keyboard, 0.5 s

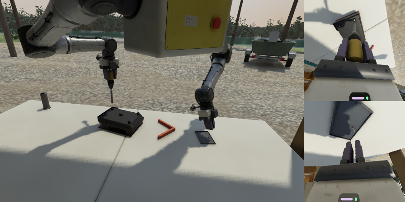R 321 452 725, 27 94 -22, 72 -5 69, 9. L -228 251 901, 0 100 0, 79 -1 62, 37. Base. Camera 1287, 1 40 92, 100 -3 0

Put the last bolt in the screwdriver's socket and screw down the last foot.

R> d15 f19 s7 k3 q7 L> x10
